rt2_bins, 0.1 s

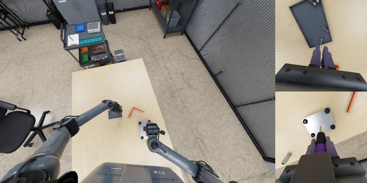R 208 -85 241, 0 0 -100, 100 0 0, 29. L 358 204 75, 0 -1 -100, 96 -28 0, 11. Base. Camera 216 4 1055, 36 2 -93, 7 -100 0

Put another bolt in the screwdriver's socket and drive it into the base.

0 128 126 124 128 128 128 255 130 133 117 128 128 128 221 128 128 128
